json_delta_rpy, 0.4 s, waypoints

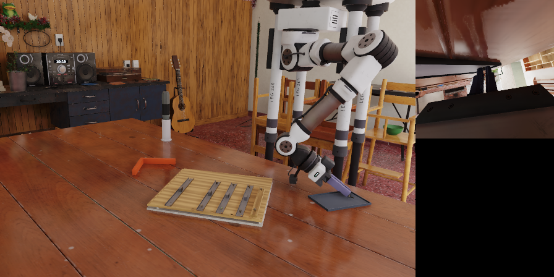R 487 294 18, -29 77 -57, -94 -35 0, 7. Base. Camera 1497 557 439, -76 -60 -27, -62 78 2

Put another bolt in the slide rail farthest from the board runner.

{"arm": {"position": {"x": 0.0, "y": 0.1, "z": 8.1}, "rotation": {"roll": -0.5, "pitch": -0.2, "yaw": 0.0}, "grip": 0.04}, "base": {"forward": 0.1, "left": 0.0, "turn_left": 0.0}}
